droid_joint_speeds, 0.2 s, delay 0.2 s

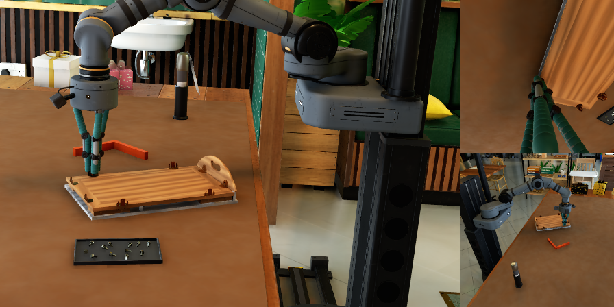R joints -54 36 61 61 -19 67 93, 616 272 40, 1 -1 -100, -100 5 -1, 5. Torso joints 704. Base. Camera 328 1785 528, -1 -96 -28, -100 -1 6

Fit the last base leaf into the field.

[0.01, -0.01, 0.00, -0.01, 0.01, 0.01, -0.01, 0.84, 0.000, 0.000, 0.000, 0.00]
